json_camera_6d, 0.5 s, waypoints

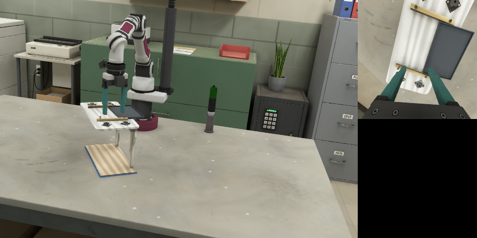R -236 -32 1423, -9 95 31, 79 -12 60, 60. Camera 669, 9 -94 -32
{"arm": {"position": [-0.236, -0.032, 1.423], "rotation": [-0.605, -0.302, 0.737, 0.791, -0.120, 0.600], "gripper": 0.060}}

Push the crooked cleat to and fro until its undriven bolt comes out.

{"arm": {"position": [-0.203, -0.057, 1.503], "rotation": [-0.458, -0.324, 0.827, 0.884, -0.075, 0.461], "gripper": 0.060}}
